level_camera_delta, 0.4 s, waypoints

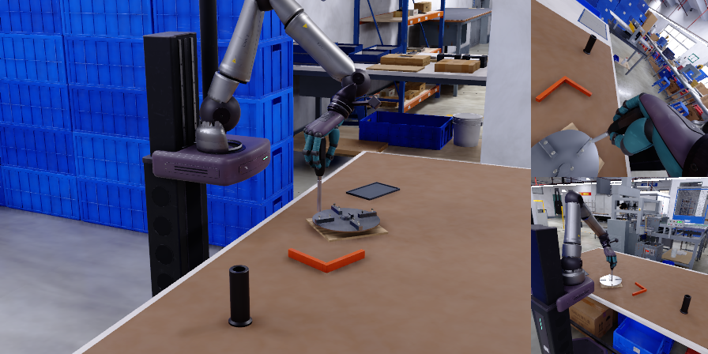R 138 494 1765, -8 99 -7, -79 -11 -60, 20, tips 15 30 124, 23 63 124, 6 67 124, -10 43 56, -22 42 50. Base. Camera 682, 0 29 96, 100 1 0

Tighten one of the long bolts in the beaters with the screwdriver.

R502508498500499500485t501528489i499490497m499484493r500500501l500500500 B500500500
